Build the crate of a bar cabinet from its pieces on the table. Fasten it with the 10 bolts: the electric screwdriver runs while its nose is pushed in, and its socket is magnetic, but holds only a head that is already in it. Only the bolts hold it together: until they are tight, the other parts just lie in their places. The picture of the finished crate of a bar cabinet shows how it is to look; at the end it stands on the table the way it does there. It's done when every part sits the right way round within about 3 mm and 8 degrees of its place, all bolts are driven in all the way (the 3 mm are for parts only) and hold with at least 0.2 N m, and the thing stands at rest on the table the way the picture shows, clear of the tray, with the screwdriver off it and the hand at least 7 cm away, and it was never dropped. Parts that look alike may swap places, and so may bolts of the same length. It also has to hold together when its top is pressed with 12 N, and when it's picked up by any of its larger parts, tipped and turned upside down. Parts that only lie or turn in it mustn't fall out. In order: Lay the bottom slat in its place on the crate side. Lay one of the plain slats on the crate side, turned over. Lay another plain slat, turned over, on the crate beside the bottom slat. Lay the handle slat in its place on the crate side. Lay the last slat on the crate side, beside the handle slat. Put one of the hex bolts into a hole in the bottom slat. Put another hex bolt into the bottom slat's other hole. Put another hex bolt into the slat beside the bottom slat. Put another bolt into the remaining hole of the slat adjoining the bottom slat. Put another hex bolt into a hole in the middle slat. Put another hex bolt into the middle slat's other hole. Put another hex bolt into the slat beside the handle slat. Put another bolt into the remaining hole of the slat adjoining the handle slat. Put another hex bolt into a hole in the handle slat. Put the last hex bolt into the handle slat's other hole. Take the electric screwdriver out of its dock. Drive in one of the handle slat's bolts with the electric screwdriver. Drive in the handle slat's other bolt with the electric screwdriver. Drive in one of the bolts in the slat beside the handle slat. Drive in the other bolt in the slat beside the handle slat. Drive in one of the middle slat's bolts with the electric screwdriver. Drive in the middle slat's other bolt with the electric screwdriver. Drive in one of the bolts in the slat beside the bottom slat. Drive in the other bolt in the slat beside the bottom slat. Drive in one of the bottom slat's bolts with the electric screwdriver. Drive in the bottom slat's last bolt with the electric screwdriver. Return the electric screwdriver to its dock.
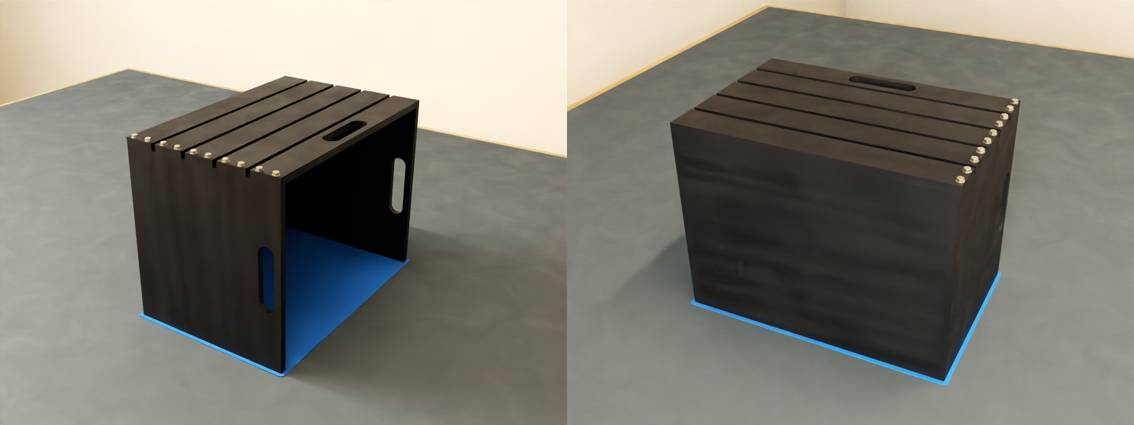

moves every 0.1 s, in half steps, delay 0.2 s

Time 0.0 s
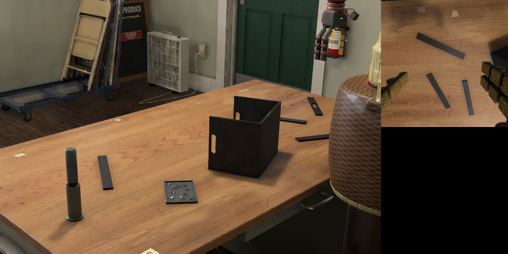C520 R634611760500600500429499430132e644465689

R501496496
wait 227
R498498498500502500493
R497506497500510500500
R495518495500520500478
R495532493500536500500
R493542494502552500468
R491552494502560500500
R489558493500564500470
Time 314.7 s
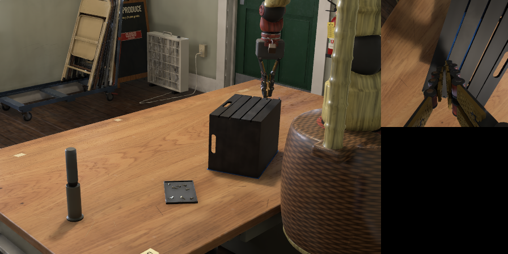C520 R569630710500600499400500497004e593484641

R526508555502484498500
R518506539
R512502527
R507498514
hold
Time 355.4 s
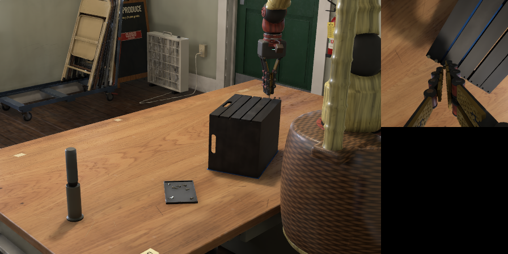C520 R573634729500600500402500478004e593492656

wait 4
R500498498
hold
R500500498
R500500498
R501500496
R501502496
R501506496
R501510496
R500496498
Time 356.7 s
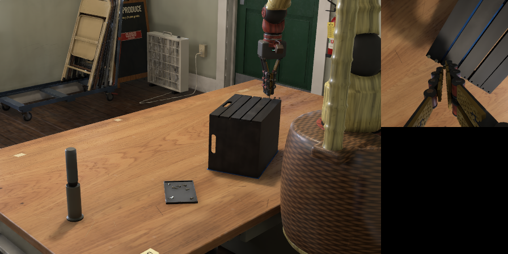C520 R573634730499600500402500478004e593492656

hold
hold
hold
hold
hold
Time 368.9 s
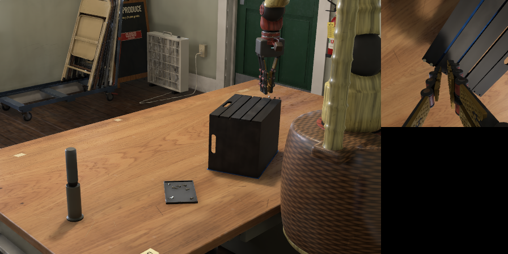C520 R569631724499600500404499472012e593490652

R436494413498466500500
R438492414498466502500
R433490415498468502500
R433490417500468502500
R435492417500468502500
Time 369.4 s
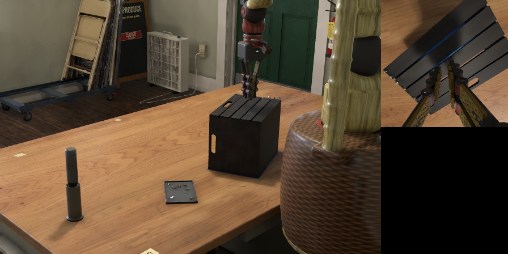C520 R552630702500600500417500445012e586484639

R435492415498468502500
R434496413498466502500
R432498411498466502500
R434500411498468502500
R434500413498468502500
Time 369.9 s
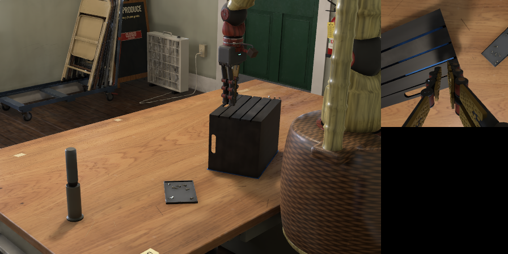C520 R534629679500600501437501422012e581481628

R438504412498468502500
R439506410498466502500
R438506412498466502500
R438512420498466502500
R446532430498466502500
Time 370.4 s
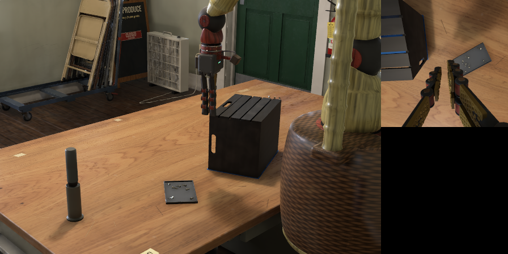C520 R516630656501600500463501407012e573481619

R454554440498466502500
R462574452498466502500
R466584459497466503500
R471590458497468503500
R473590457500468502500
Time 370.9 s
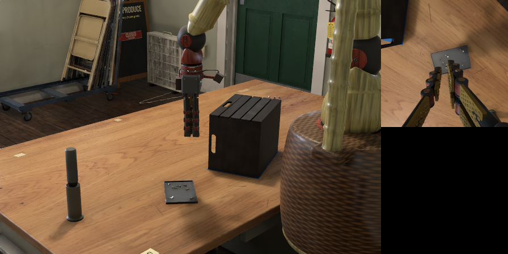C520 R502643639501600500494500400012e560487615

R469594456500468502500
R465592457499468504500
R471588458500468502500
R479578466500474502500
R490560479499484504500
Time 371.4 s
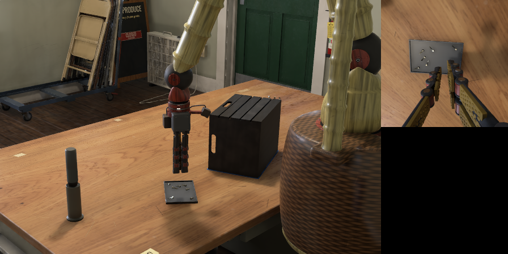C520 R493668628501600499523499403012e542504614

R500542492
R502518498500498502500
hold
hold
hold
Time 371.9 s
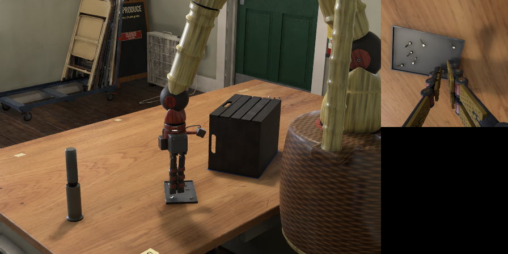C520 R491680624501600499533499406012e533515613

hold
hold
R504498501
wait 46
R502500500
R502504500
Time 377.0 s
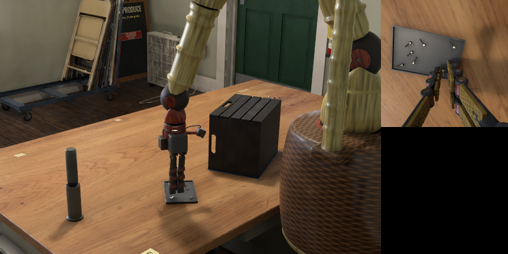C520 R491681624500600499533499406012e533515613

R502506500
R500506498
R500506500
R500508500500500502500
R502508500
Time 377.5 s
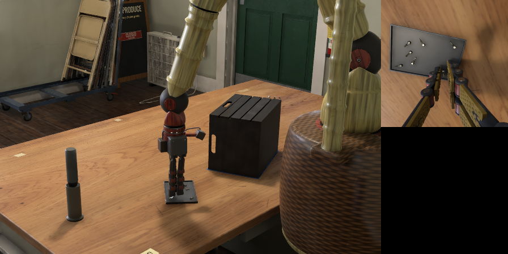C520 R491683624500600499533499406012e532517613

R502508500
R502508500
R502506500
R502502500
hold
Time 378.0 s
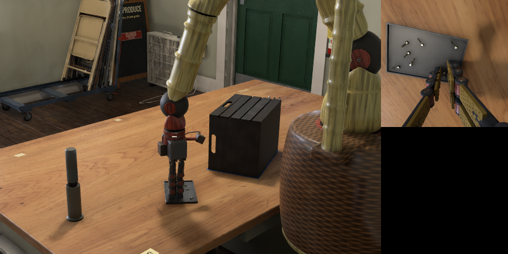C520 R491686624500600499533499406012e531519614

hold
hold
hold
R502496500500500500488
hold
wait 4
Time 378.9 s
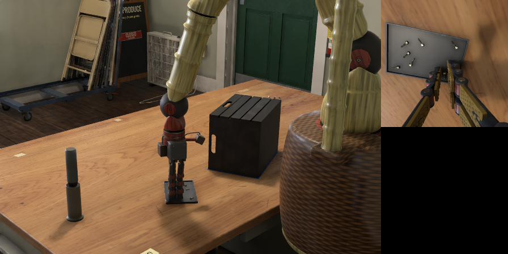C520 R491686624500600499533499406011e530520614

hold
hold
hold
hold
hold
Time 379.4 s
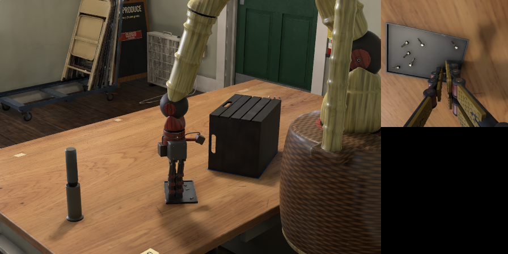C520 R491686624500600499533499406006e530520614

hold
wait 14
R502490498
R502470498
R507446504500510500500
R519424517500530500500
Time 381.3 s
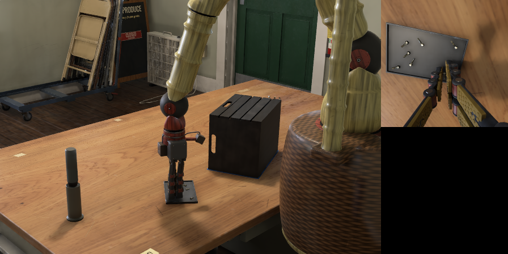C520 R491685624500600499533499406005e531520614

R533412528500550500500
R537406533500564500500
R541406536500568498500
R542406539500570498500
R542404540498570498500
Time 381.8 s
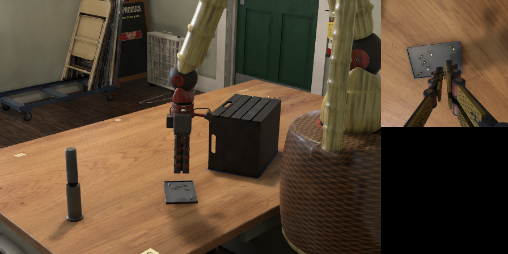C520 R497664630498600500495500400005e543504615

R544400541498572498500
R546400539500572498500
R546404539500570498500
R549416544499570496500
R557442556498570498500
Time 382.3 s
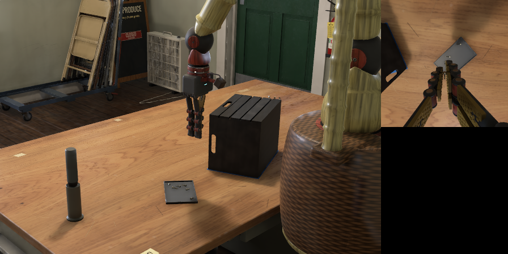C520 R508639640498600500436499423005e563486614

R567468565500570498500
R574488572500572498500
R579500576501572496500
R581506576500570498500
R579506574502568498500
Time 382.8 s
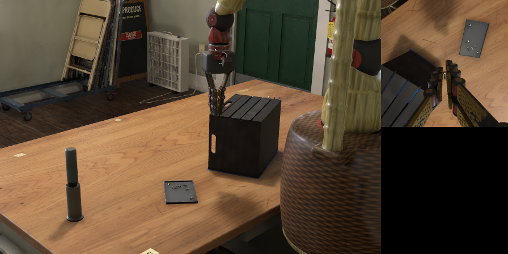C520 R524629656499600499403499477005e578478616

R577506567502568498500
R566510554503558497500
R545518535503538497500
R524520520502518498500
R508512508
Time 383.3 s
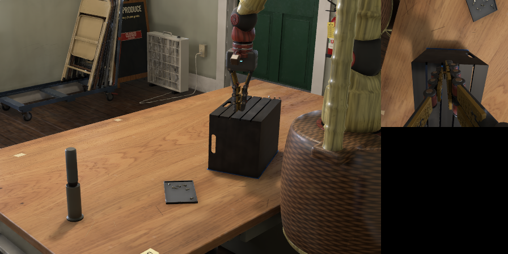C520 R543631673500600500406500534005e584479623

hold
R502498498
hold
hold
hold
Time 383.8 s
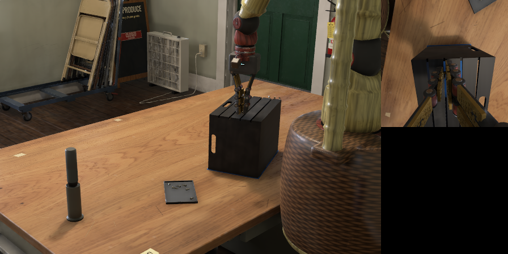C520 R544634675500600501407500538005e584480626

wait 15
R502498498
R504504501
R503510503498498500500
R503512503
R502506502
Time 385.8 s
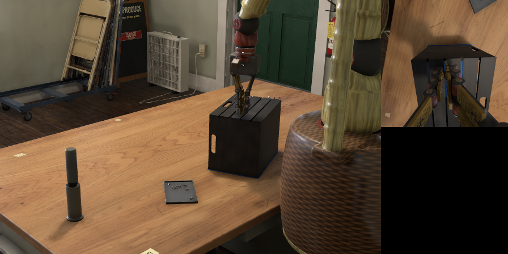C520 R545635675500600501407500538005e583481626

R502502500
hold
hold
hold
hold
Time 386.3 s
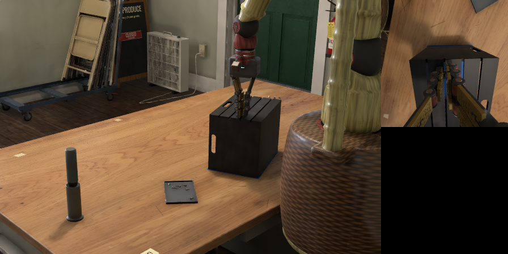C520 R545637675501600500407501537005e582482628

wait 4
R500498500
hold
R502498498
hold
hold
hold
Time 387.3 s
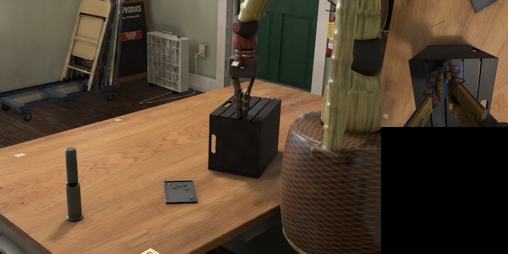C520 R544637675501600500407501537005e582482628

R502498500500500500514
R502498500500500500505
hold
hold
R502496498
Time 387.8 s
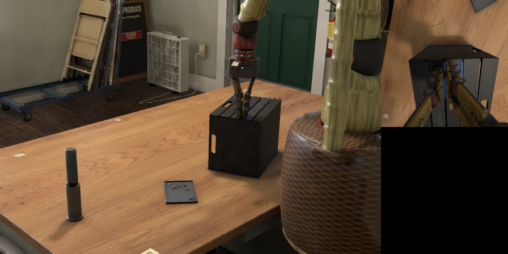C520 R545637675501600500407501537010e582482628

hold
hold
hold
hold
hold
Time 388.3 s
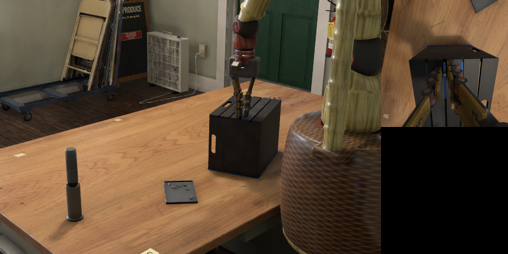C520 R545637675501600500407501537011e582482628

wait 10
R504498501
R506496508
R509496512
R511498515
R509500512
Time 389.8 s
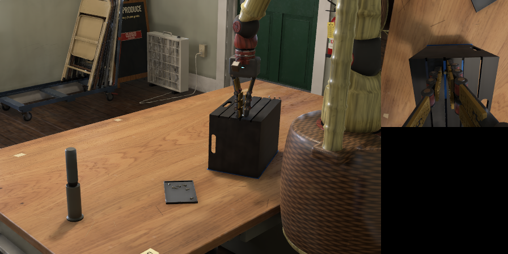C520 R545637676501600500407501537011e582482629

R505500507
hold
hold
R502500498
hold
hold
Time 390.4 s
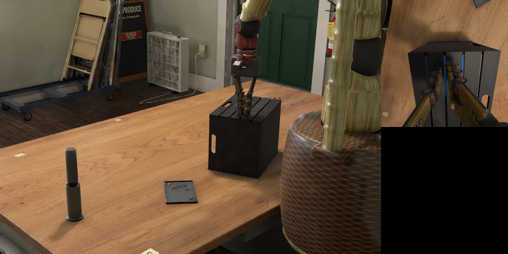C520 R546637679501600500407501537011e582483630

hold
hold
R502498498
R500496498
hold
R500498500
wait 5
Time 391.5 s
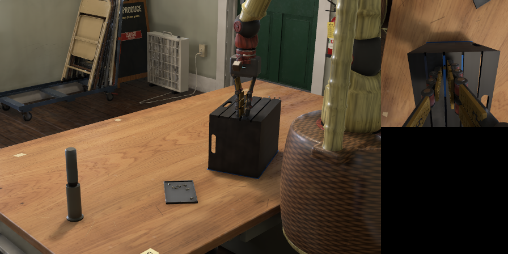C520 R546637679501600500407501537011e582483630

hold
hold
R502500498500500500489
R502502498
R502504498
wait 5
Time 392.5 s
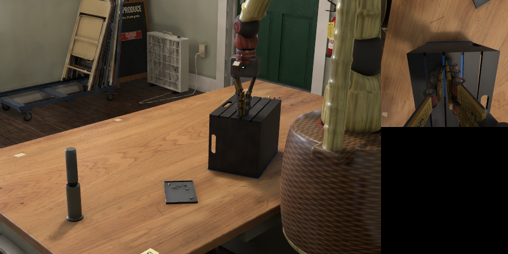C520 R546638679501600500407501537005e582483630

hold
hold
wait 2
R503496497
R503482497
R501466496
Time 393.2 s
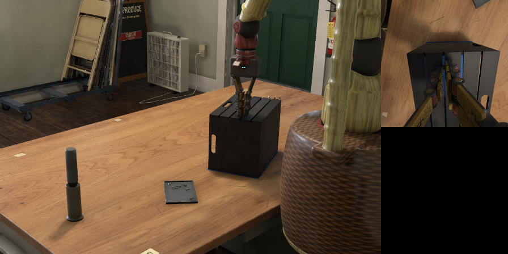C520 R546638679501600500407501537005e582483630

R501460496
R507468506500498500500
R516482530500490500500
R524492555500482500500
R533494579500474500500
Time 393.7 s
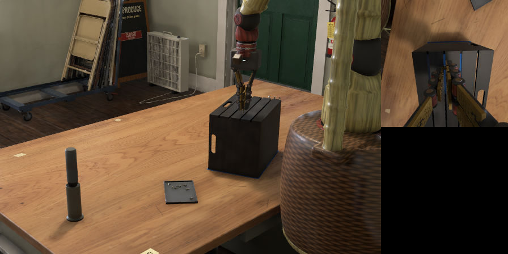C520 R546631678501600500407500537005e585480626

R540492593500468500500
R544492594500466500500
R545494590502466498500
R543498590502466498500
R541502589502464500500
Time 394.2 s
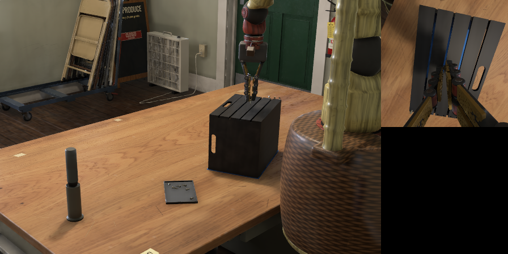C520 R555629701500600499401500510005e588483640

R539508589502464500500
R539510581502470498500
R532508565504482499500
R524502549504492501500
R518500531
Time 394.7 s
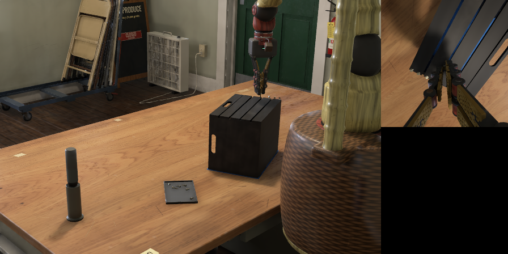C520 R565631723500600498402499482005e590489652

R510500519
R505500507
R502496502
R500496498
hold
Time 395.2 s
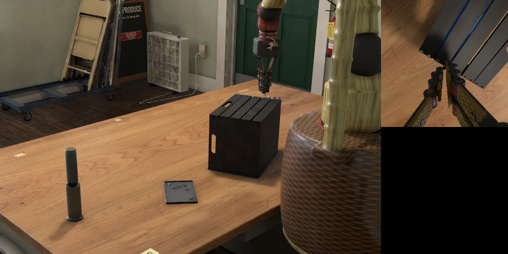C520 R569633731499600500402499479005e591492657

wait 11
R499500496
R499504494
R499506494
hold
hold
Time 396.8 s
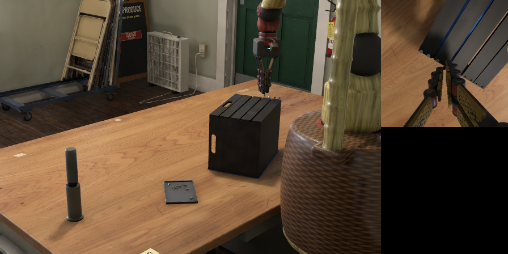C520 R569633731499600500402499479005e591493657

hold
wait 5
R501498496
hold
R502498498
hold
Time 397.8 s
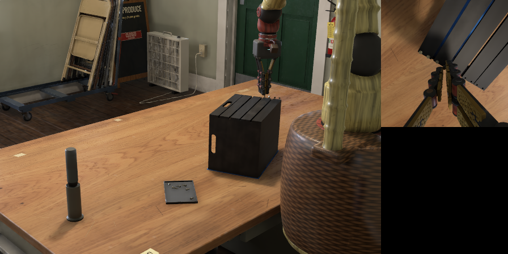C520 R569634731499600500402499479005e591493657

R500500498
hold
R501504496
R501506496
R500496498
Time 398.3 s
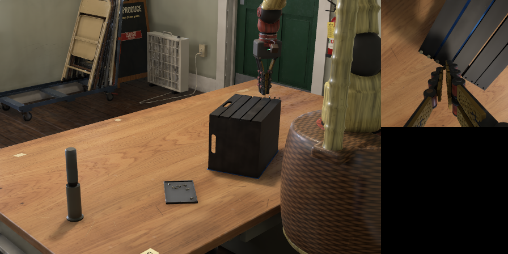C520 R569634731499600500402499479005e591493658

hold
hold
hold
hold
hold
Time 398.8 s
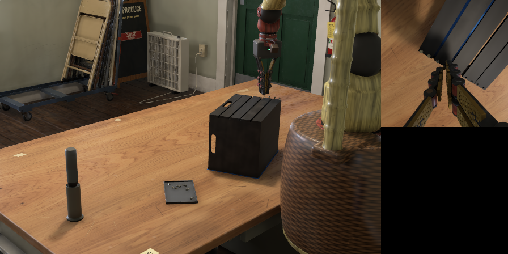C520 R569634732499600500402499479005e591493658

hold
hold
hold
R499496496
R499496494
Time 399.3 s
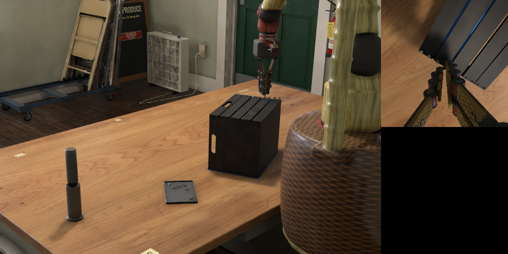C520 R569634731499600500402499479005e591493658

hold
R501498496
hold
R498498498
R498500498
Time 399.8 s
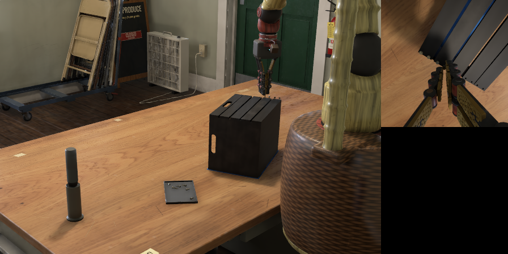C520 R569634731499600500402499479005e591493657

hold
R500502498
R500504498
R501504496
R501502496
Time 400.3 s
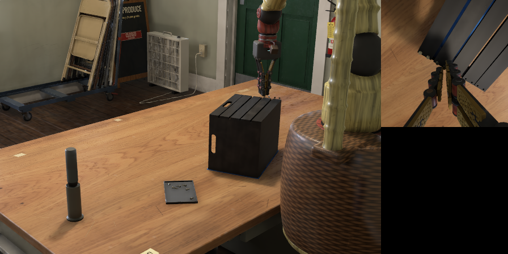C520 R569635731499600500402499479005e591493658

R501500496
R501500496
hold
hold
hold
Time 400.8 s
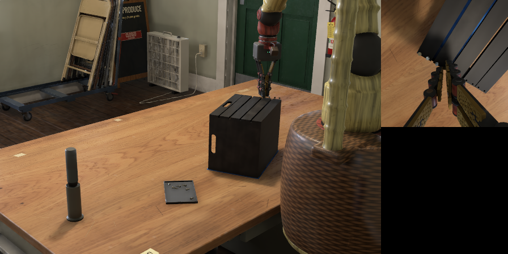C520 R569636731499600500402499479005e591494658

hold
hold
hold
R500500498500500500514
R500500498500500500506
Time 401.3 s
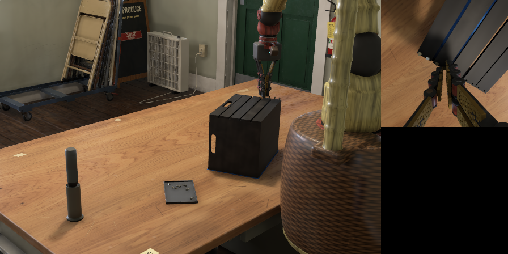C520 R569636731499600500402499479005e591494658

hold
hold
hold
hold
R499498496
